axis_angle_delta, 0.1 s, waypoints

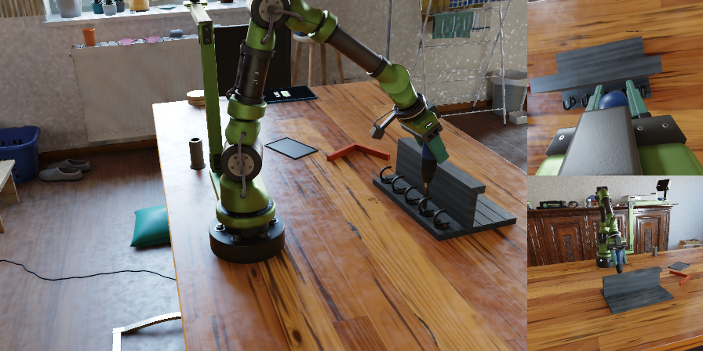R 444 -9 929, 53 4 -85, 9 -100 1, 40. Camera -171 -1057 1447, 18 88 -44, 97 -22 -4

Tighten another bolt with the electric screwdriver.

position: 0.0 0.0 0.0; rotation: -0.28 0.87 -0.40 0.6; gripper: 0.0
